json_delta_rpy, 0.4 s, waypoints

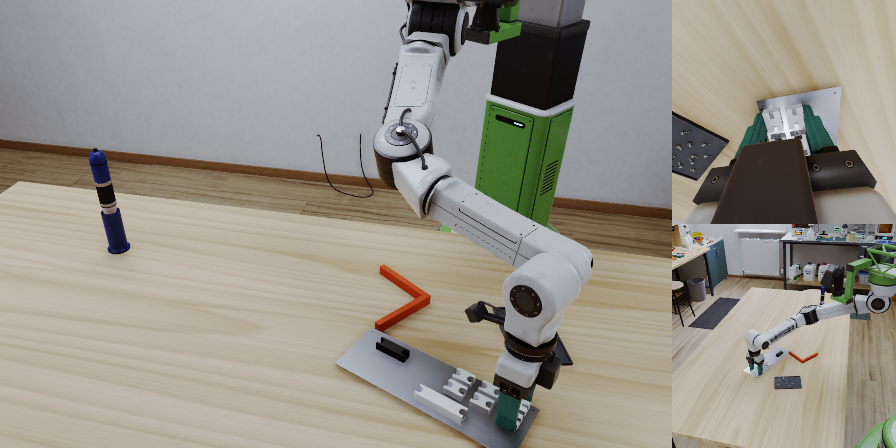R 711 521 22, 0 1 -100, 98 21 0, 52. Base. Camera 1304 795 721, -56 -64 -53, -75 66 0

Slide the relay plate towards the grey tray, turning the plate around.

{"arm": {"position": {"x": -2.2, "y": 0.1, "z": -0.4}, "grip": 0.71}}
